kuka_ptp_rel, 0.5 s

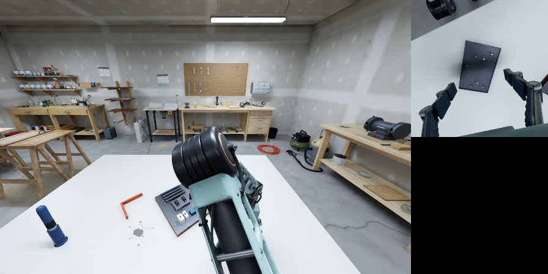R joints -41 38 -56 124 55 39 136, 454 -37 77, 11 -1 -99, 14 99 1, 110. Torso joints 306. Base. Camera 13 135 721, 93 0 -37, 0 -100 0

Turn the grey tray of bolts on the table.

PTP_REL {A1 -1.09, A2 5.44, A3 -3.22, A4 -3.63, A5 0.32, A6 7.12, A7 18.47}
